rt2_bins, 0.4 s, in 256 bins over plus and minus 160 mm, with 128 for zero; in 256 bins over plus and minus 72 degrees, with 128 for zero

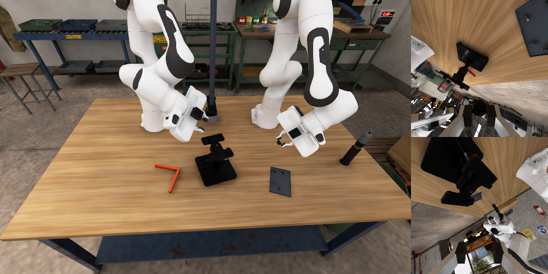R 435 -77 309, -1 73 -68, -82 38 42, 35. L 454 258 221, 0 -71 -70, 79 43 -44, 19. Camera 991 -105 770, -72 5 -69, 6 100 1

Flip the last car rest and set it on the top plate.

0 143 125 140 144 180 98 154 138 67 165 102 131 130 207
